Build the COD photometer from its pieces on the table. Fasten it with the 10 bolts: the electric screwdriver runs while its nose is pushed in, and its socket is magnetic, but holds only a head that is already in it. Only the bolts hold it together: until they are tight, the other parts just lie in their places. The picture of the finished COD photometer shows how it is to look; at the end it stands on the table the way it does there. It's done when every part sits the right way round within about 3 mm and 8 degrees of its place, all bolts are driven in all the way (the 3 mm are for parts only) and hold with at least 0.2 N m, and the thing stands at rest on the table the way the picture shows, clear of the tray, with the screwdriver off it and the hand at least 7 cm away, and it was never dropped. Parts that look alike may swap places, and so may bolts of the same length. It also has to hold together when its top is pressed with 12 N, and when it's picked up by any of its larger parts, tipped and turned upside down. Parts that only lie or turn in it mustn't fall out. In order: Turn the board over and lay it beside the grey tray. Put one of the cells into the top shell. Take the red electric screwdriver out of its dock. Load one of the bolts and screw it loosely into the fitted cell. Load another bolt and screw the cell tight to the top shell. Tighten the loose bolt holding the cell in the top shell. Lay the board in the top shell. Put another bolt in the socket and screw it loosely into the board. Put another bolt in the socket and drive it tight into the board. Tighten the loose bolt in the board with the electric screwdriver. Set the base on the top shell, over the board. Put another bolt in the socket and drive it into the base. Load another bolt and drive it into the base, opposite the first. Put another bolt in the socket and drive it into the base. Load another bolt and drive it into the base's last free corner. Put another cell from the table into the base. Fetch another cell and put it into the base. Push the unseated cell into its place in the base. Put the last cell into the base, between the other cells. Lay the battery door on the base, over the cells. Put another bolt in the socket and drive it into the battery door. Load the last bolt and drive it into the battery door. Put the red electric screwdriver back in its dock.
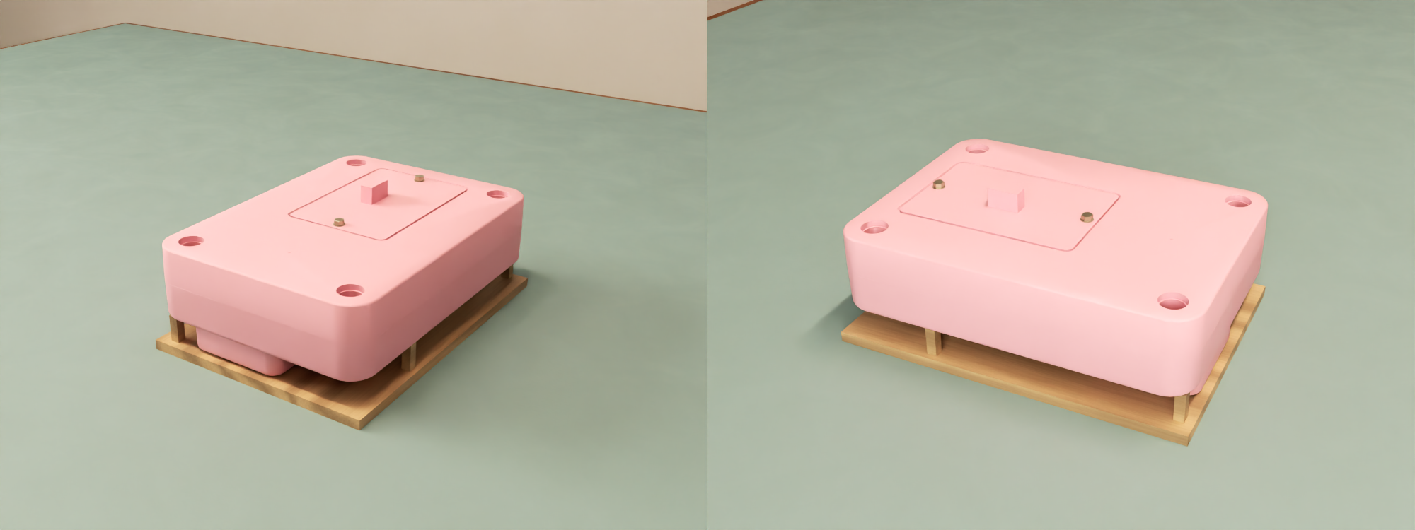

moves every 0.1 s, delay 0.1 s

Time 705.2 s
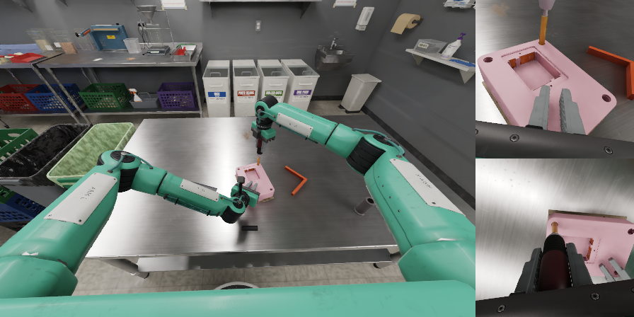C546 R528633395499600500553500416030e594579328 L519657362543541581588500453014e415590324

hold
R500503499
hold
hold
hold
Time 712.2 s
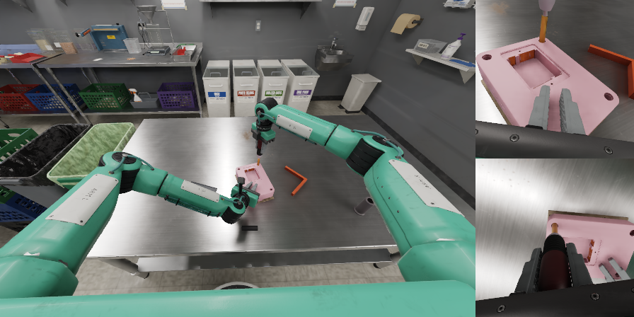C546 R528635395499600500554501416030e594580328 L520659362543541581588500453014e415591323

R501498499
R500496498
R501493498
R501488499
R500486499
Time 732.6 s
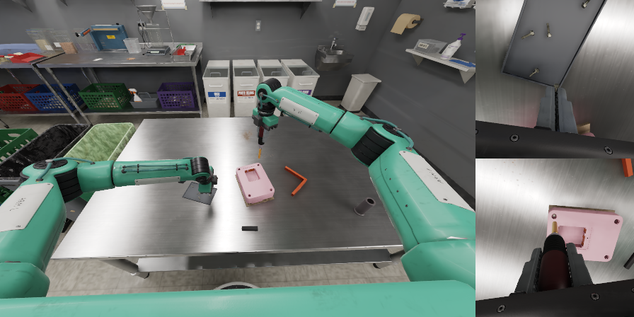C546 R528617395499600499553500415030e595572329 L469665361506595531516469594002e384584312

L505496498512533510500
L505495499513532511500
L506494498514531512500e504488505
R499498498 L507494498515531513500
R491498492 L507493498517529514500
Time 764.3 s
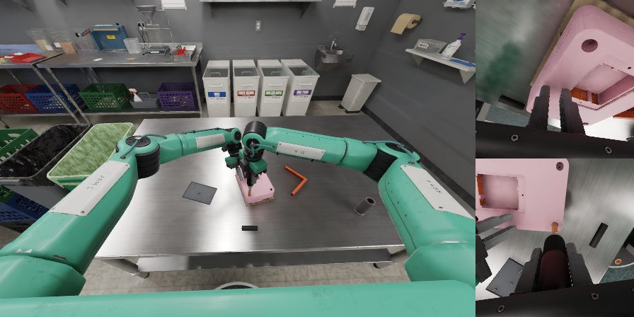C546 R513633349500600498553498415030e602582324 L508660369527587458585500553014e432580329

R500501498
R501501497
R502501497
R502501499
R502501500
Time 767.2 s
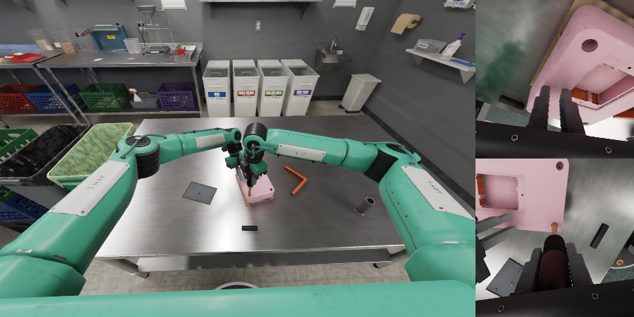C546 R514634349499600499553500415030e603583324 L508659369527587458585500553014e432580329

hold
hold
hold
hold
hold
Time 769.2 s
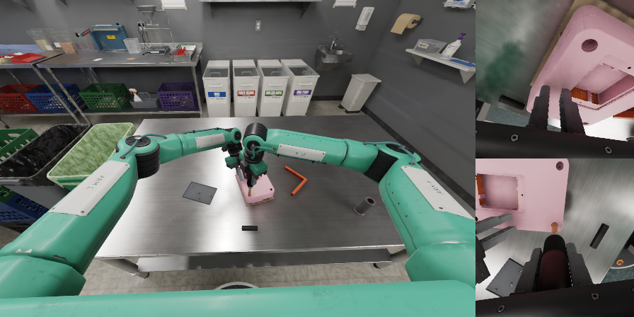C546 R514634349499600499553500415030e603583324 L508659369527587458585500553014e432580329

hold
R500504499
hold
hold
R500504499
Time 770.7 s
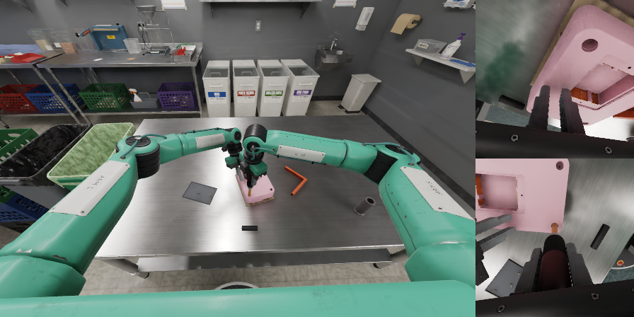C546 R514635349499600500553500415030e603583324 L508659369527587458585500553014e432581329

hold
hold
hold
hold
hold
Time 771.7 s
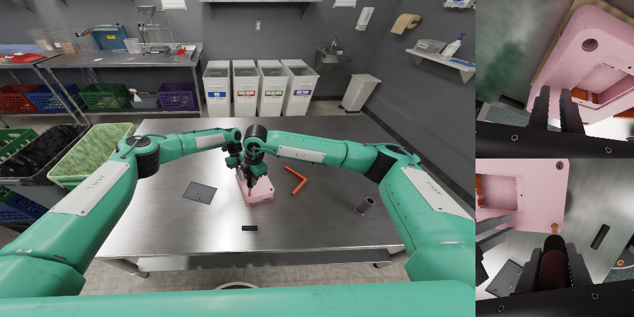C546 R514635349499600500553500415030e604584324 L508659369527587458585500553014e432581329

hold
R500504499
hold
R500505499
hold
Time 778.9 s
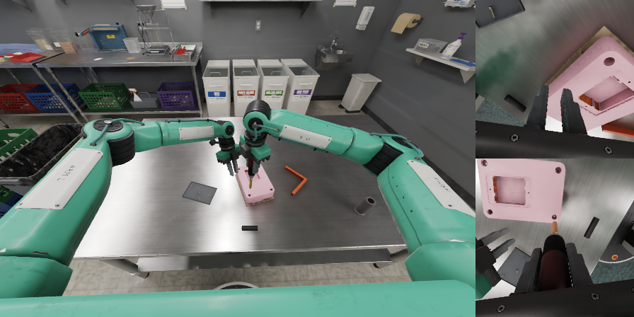C546 R514617349500600499553499415030e602578325 L493652369517595473565509575012e416566328

L475509493503466514500e485486497
R501498499 L478507496502465512500
L478506496501464511500e492487498
Re500501500 L480506496501464509500
L482505495501464508503e495489498
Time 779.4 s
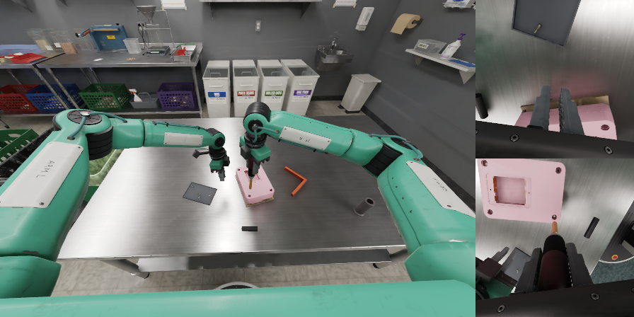C546 R514618349499600499553499415030e602579325 L481657367510598485505514599012e408559327

Re499504501 L482506495500464508500
L483502496500464507497
L485502496501464506500e492497498
Re500502500 L485506494501463505500e488509496
L486504497501463505500
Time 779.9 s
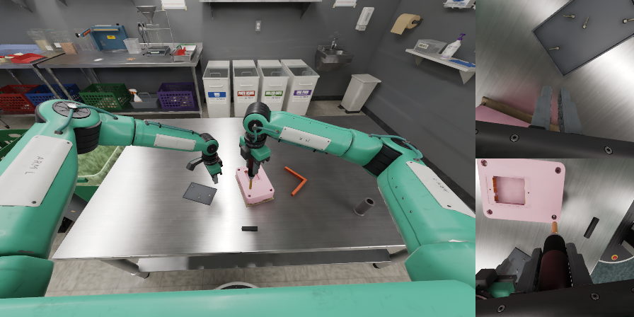C546 R514618349499600499553499415030e602579325 L473660365506600492441510580010e404555325

L486506496500464504500
L487501498500463504500e492502497
L487504495500463503500e487511495
Re500500500 L488504495501463503500e487513495
L488504496501463503500
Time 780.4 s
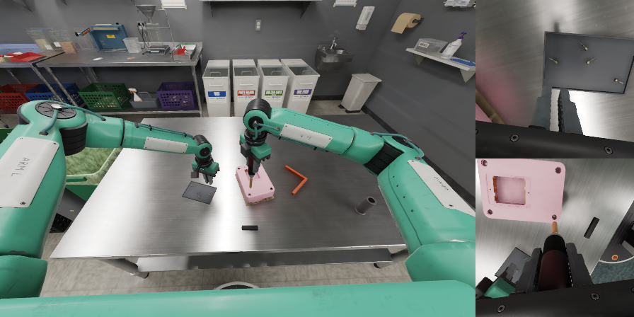C546 R514615349500600499553499415030e602577325 L466660364503600495404504527010e398555323

L489503496500463503500
L489506495500463502500e497500499
Re500500500 L490503497501463502500e492506496
L490503497501463502500
L490504496500463501500
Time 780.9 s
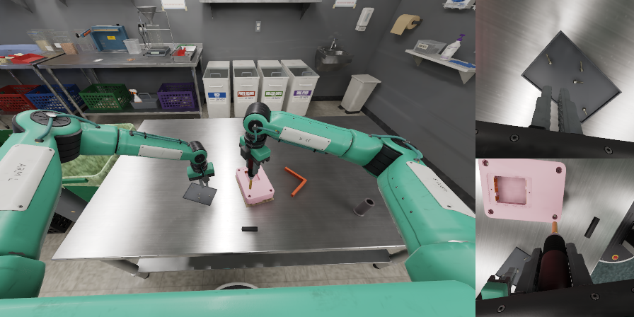C546 R514617349500600499553499415030e602579325 L460664362501600498408500460010e394558321

L490500498501463501500
L491502496501463501500
L491502495500463501500
L491503496500463501500e496501498
L491503497500463501500
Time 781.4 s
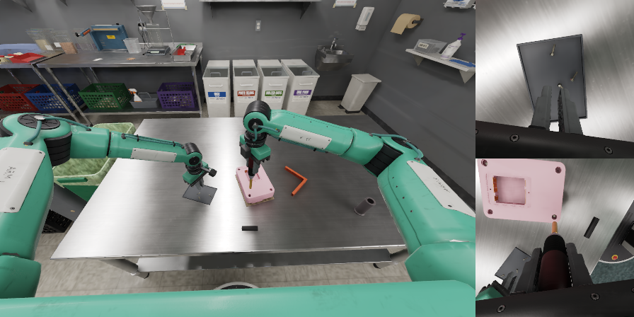C546 R514617349500600499553499415030e602578325 L455666361501600499453499412010e390558319

L491503497501463501500
L491502496501464500500e489513493
Re499502501 L491503496501465500500
L491507497500468500500e494511496
L495514497500478500500
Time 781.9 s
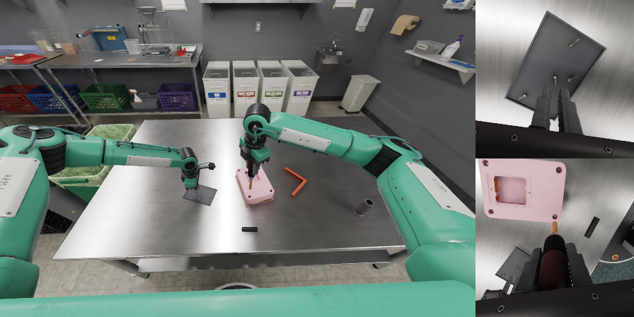C546 R514617349500600499553499415030e602579325 L450669360500600500515500401010e385563316

L499515500
L500515498500498501500
hold
L500500499
hold
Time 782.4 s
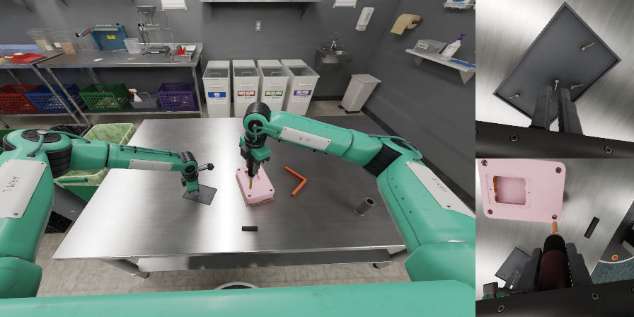C546 R514617349500600499553499415030e602579325 L450674360500600500524500403010e386566316

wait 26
L501503499
L501507498
L501509498
L501508498
hold
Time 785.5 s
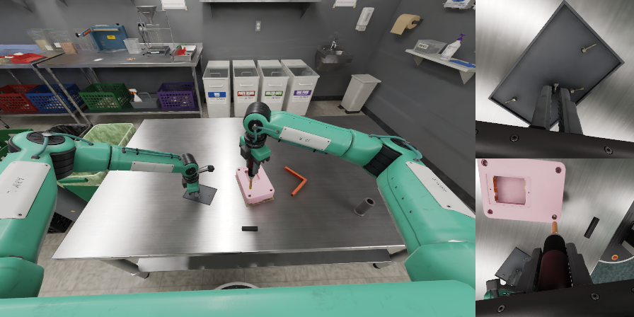C546 R514617349500600499553499415030e602579325 L450678359500600500524500403010e387569317

L501501498
hold
L500500499500500500490
hold
L500500499
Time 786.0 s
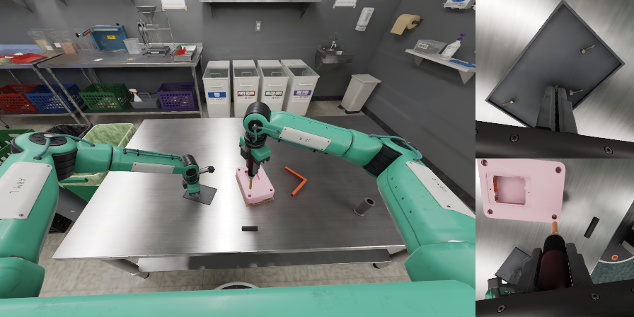C546 R514617349500600499553499415030e602579325 L450678359500600500524500403001e387569317

hold
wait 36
L500499499
L501490500500501500500
L501480500501503500500
L503479501504514500500e497487499
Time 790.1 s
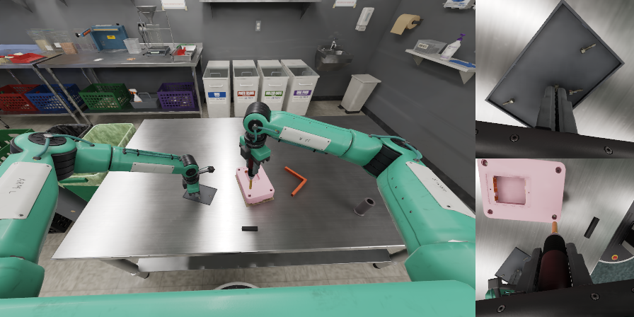C546 R514617349500600499553499415030e602579325 L450676359500600500523500403002e386567316

L506487501507525500500
L508494500509532500500e495503496
Re499504501 L508496499510535501500
L508496499511536502500
L508496500511535503500
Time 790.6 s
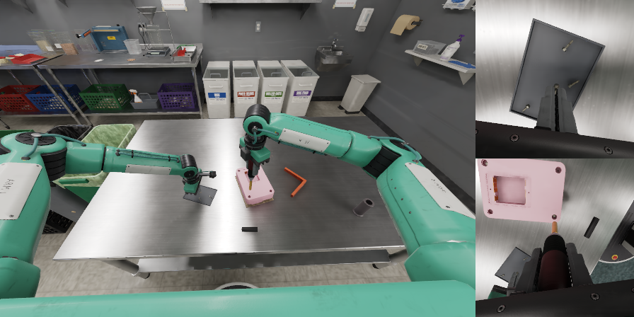C546 R514618349500600499553499415030e602580325 L454671360502599514473514405002e383566315

L508494500511535505500e503491503
Re500500500 L508495499511534506500
L509495499511534507500e500502499
L509494501511534508500
L507499499512533510500e498509499
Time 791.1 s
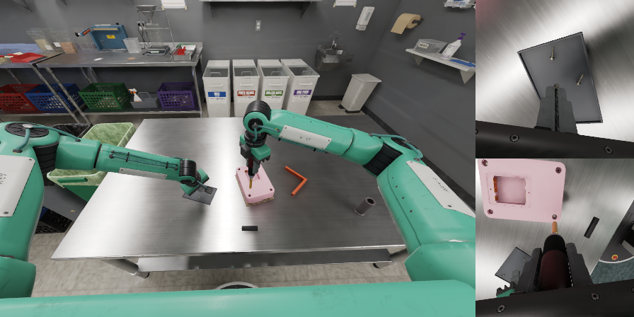C546 R514618349500600499553499415030e602580325 L458670360506595530421523444002e383565314

L508496500513533511500e498508499
L508495499512532512500
L508493500512532513500e500504499
L508495499513531514500
L508495498514531515500e502505501
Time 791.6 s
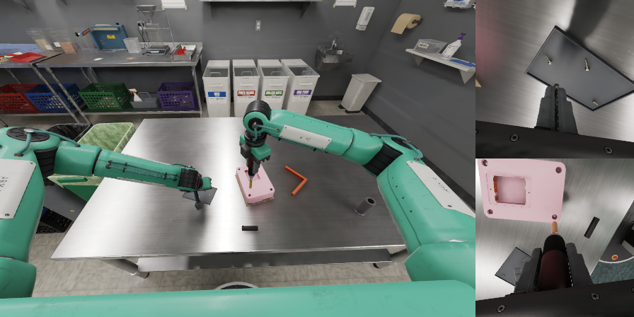C546 R514618349500600499553499415030e602579325 L462667360510588546400509503002e382566314

L509495498514530516500e502507501
L508494500514529517500e499510499
L508494500514528518500e502506501
L508495499514528519500e503509501
L508494500515527520500e502509500
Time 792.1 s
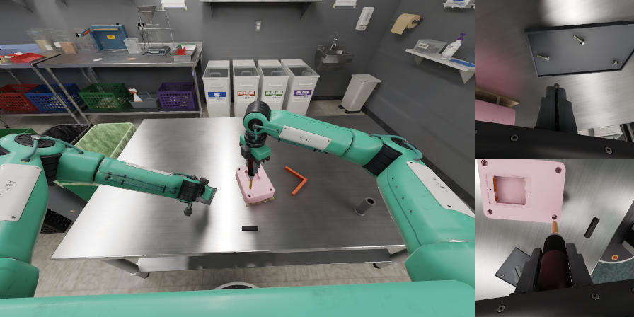C546 R514617349500600499553499415030e602579325 L466664360513578561419473552002e383569314

L507496499515526521500e502511499
L508495499515525522500e503512500
L508495499515524523500e503513500
L509495500516524524500e504511501
L509493500516523524500e505510501
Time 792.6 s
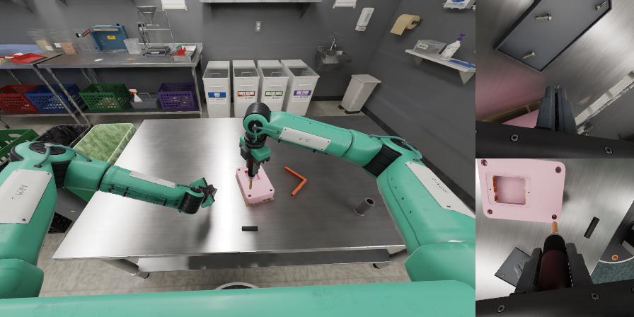C546 R514618349500600499553499415030e602579325 L470662361516566574468433567002e384575314

L508495498516521525500e505512501
L508494498516520526500e506511501
L508494498516519527500e506511501
L507494498516519528500e505511501
L507494498516517528500e503515498
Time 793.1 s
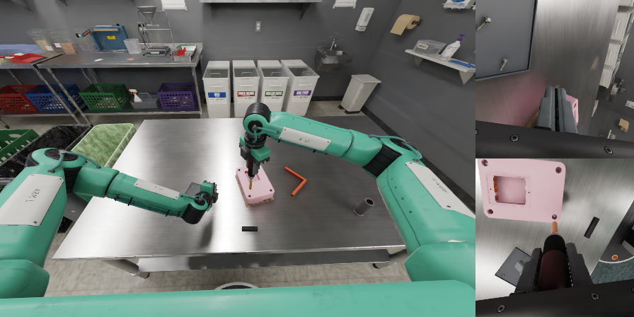C546 R514618349500600499553499415030e602580325 L474660361518551584528415546002e387581314

R499498499 L508493499517516529500e504514499
R491497502 L508493499517515529500e506513499
R482496506 L508494499517515530500e506512500
R472493513 L507493499517513530500e507511501
R466492517501500500500 L507494498517512531500e507512500
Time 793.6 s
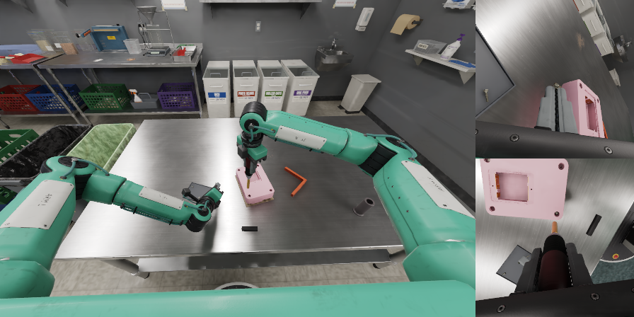C546 R509617351500600498553499415030e595579328 L478657361520535591577437507002e390588314

R462491520 L507493498517510531500e507512500
R461490520 L507493498517509531500e508511500
R462490519 L508494499516508529500e506513499
R463490518 L508495503515507526500
R473498513 L507499509510504517500
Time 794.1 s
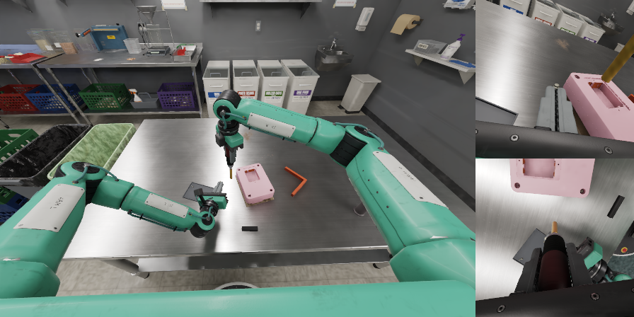C546 R489612362500600499553499415030e574574334 L482653360521519596597489480002e394593314

R486505507 L507501516
R496506502 L505502512500500502500
L503500504
R501498499
hold
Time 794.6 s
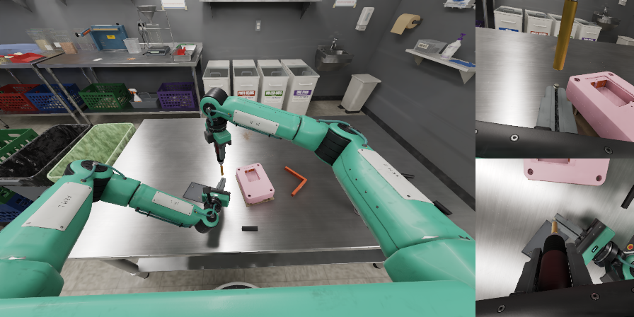C546 R483614364500600499553500415030e570574334 L484654365522515596597501478002e396592316

hold
hold
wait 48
R501499498
R501504498
R502509498
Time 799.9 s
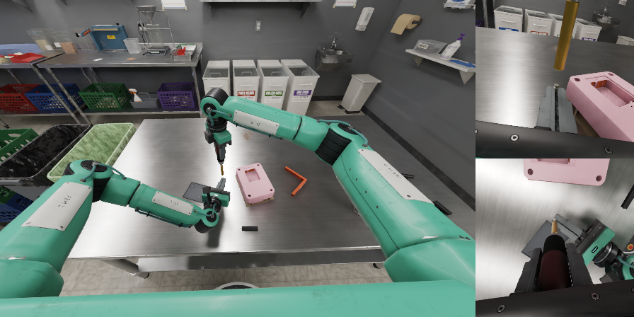C546 R483615364500600499553500415030e570575334 L484654365522515596597500478002e397592316

R502511498
R502509499
R501505499
hold
hold
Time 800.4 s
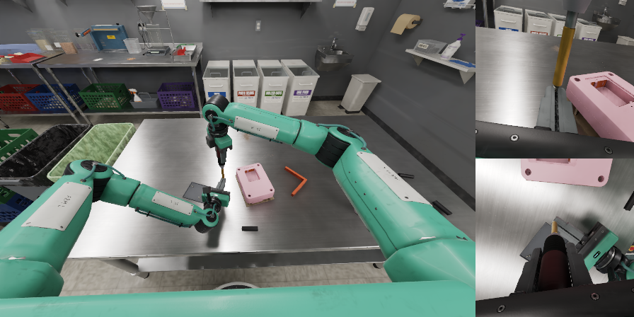C546 R484619364500600499553500415030e571577333 L484654365522515596597500478002e397592316

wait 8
R501498499
R502498500
hold
hold
hold
R500499499
hold
hold
hold
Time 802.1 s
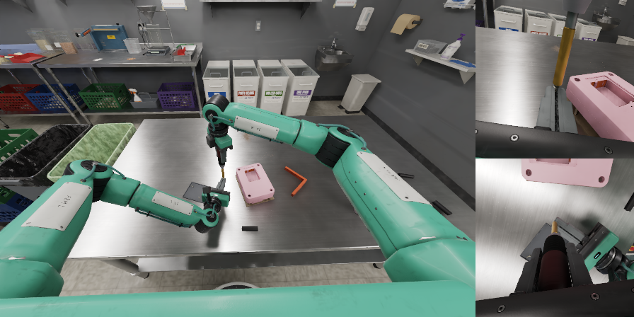C546 R484619365500600499553500415030e571577333 L484654365522515596597500478002e397592316

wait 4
R501500499
R501502499
R501504499
R501504499
R501506499
R501508499
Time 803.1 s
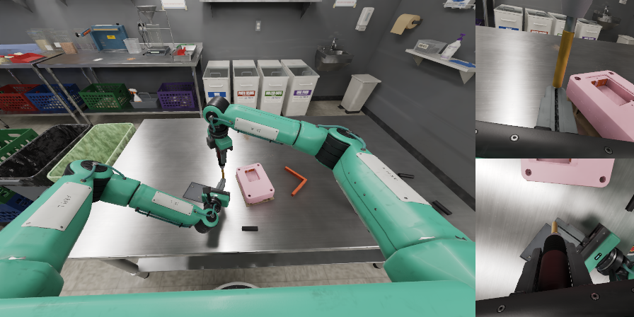C546 R484621365499600499553500415030e571578333 L484655365522516596597500478002e397592316

R501507499
hold
R500500499
R500496499
R500495499
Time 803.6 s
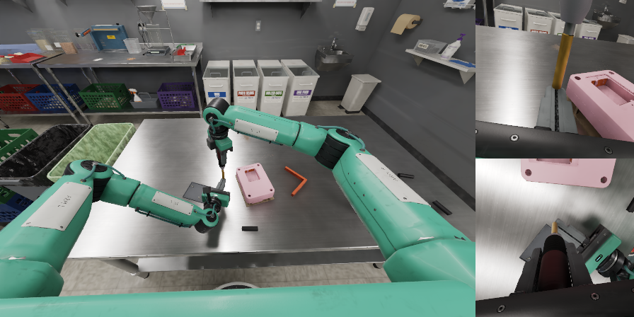C546 R484621365500600499553500415030e571578333 L484654365522516596597500478002e397592316

hold
L500498499501500500500
hold
hold
L501499498
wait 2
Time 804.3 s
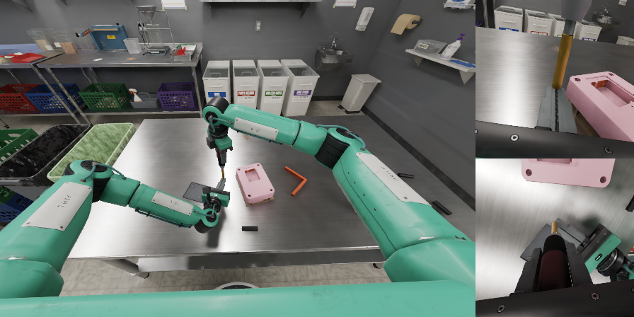C546 R484621365500600499553499415030e571577333 L484654365522515596598500478001e397592316

hold
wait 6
L501499499500500500514
L501498499500500500513
hold
L500499499
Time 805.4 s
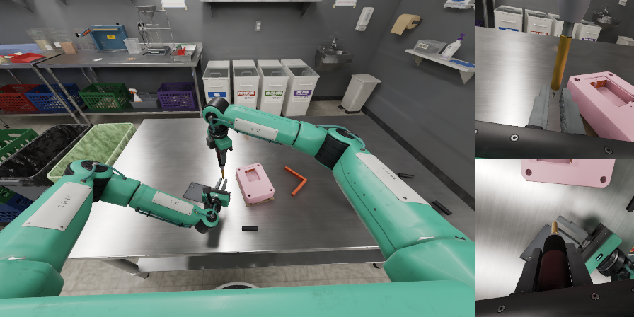C546 R484621365500600499553500415030e571578333 L484654365522515596598500478014e397592316

hold
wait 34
R501494498
R501484498
R506478504
R515481515
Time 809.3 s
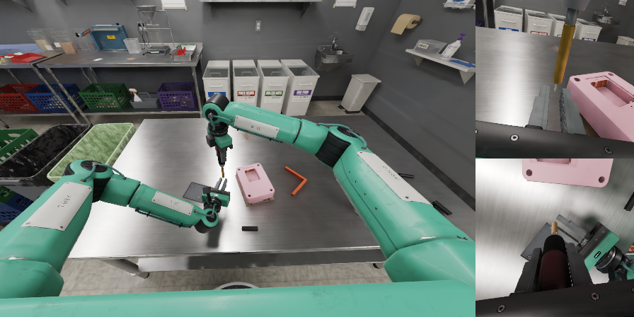C546 R485616366500600499553500415030e571575334 L484654365522515596598500478014e397592316

R523490527 L505498499499502501500
R528501535 L514496498496504502500
R529511537 L525494496493507503500
R528518535 L535493495491510504500
R522521527 L540493494489512504500
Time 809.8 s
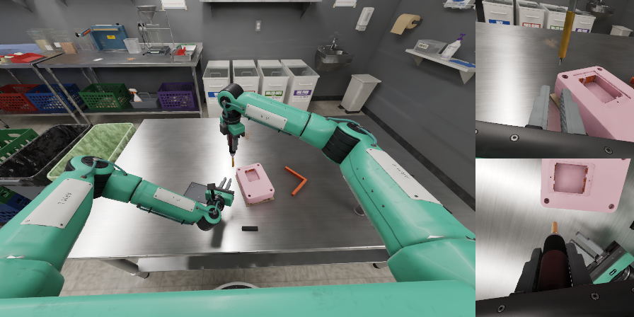C546 R498619383499600499553499415030e576574333 L493652364530525592595502469014e399588319

R513521515 L539493493488513504500e517476514
R505517506 L533499494489511504500
R501508501 L524509497493508503500
L516517502496504501500
L509520505
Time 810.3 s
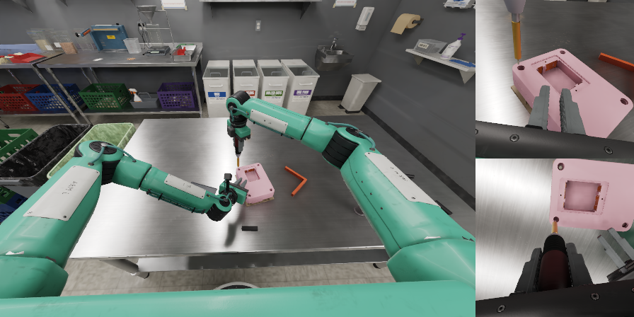C546 R501626388500600499553500415030e576577333 L508655363542540581588501453014e407582323

L505516505
R500498498 L502508502
L500501500
hold
hold
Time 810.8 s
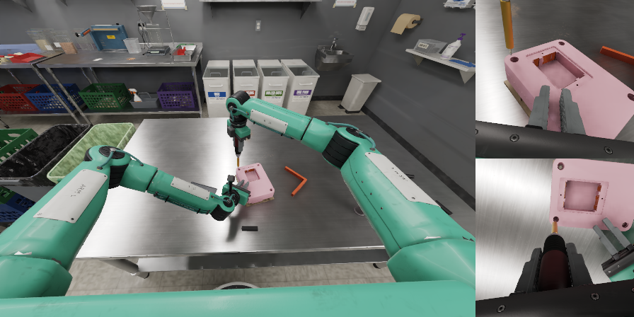C546 R501626388500600499553500415030e576577333 L510659365543541581588500453014e409585323

hold
hold
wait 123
R500499499
R502504498
R503510497
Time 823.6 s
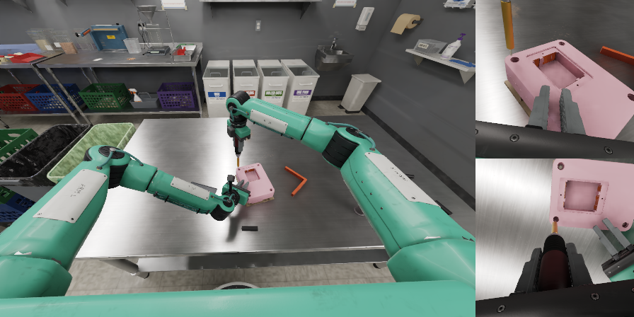C546 R501627387500600499553500415030e577577333 L510659365543541581588500453014e409585323

R504513497
R504512498
R504507498
hold
hold
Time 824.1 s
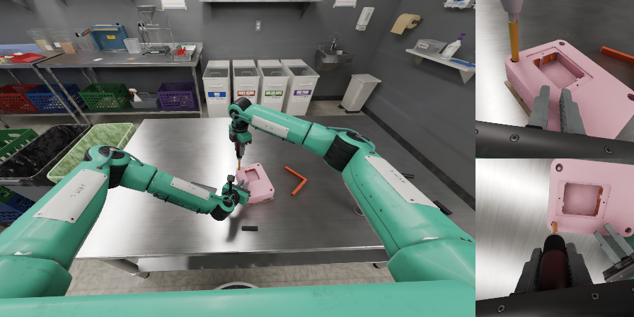C546 R503632387499600500553500415030e578580332 L510659365543540581588500453014e409585323

hold
R500500499
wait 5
R499500498
hold
hold
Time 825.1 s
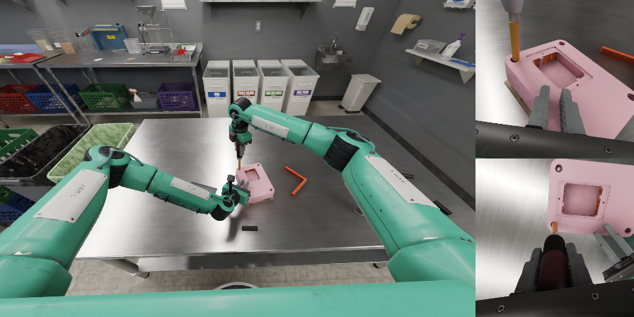C546 R502632387500600500553500415030e578580332 L510659365543541581588500453014e409585323

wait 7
R499500499
hold
R499500498
R499500498
hold
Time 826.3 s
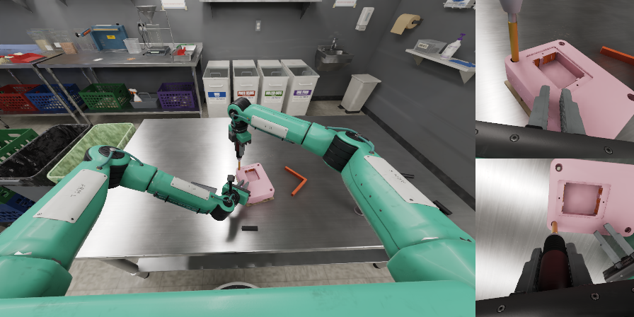C546 R502632387500600500553500415030e578580332 L510659365543541581588500453014e409585323

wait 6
R500501499
R500503499
R499504499
R499504499
R499504499
R500506499
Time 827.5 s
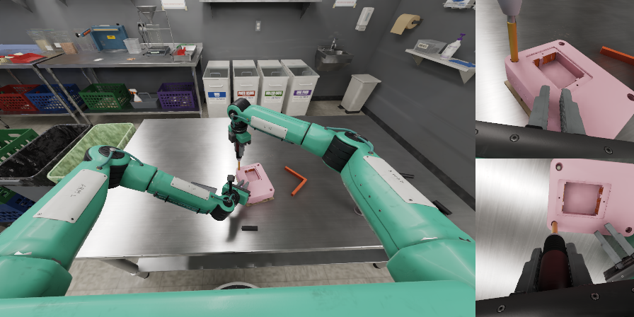C546 R502632387500600500553500415030e577580332 L510659365543540581588500453014e409585323

R500504499
R500502498
R500503498
R500503499
R500503500
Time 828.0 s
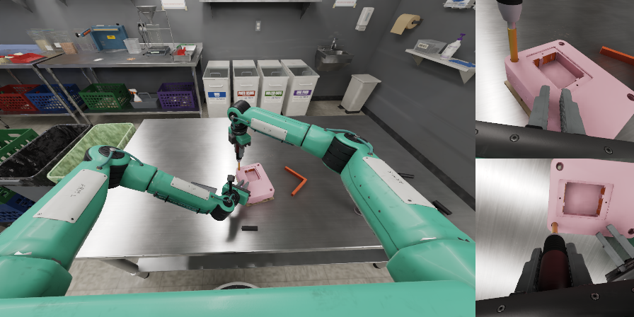C546 R502634387500600500553500415030e577581332 L510659365543540581588500453014e409585323

R499503500
R499502499
R499502498
R500499499
hold
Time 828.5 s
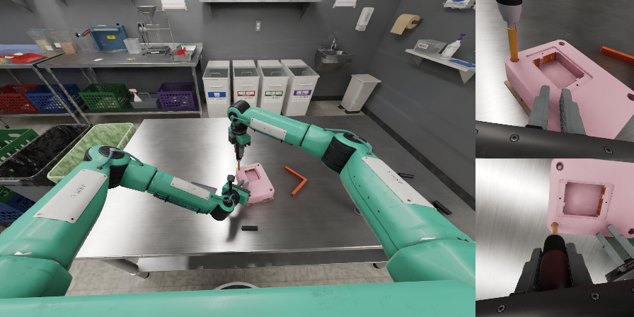C546 R502634387500600500553500415030e577581332 L510659365543540581588500453014e409585323

hold
hold
R500500499
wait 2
R500501499
R499504500
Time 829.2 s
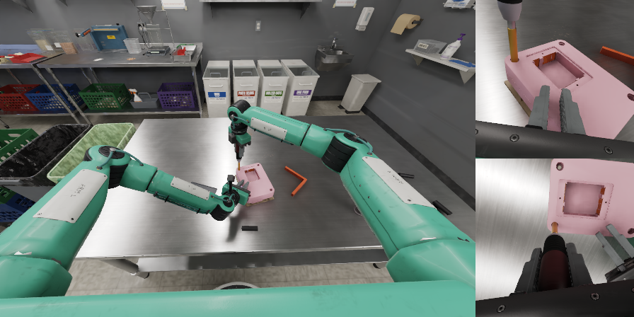C546 R502634387500600499553500415030e577581332 L510659365543540581588500453014e409585323

R497507500
R497506500
hold
hold
hold
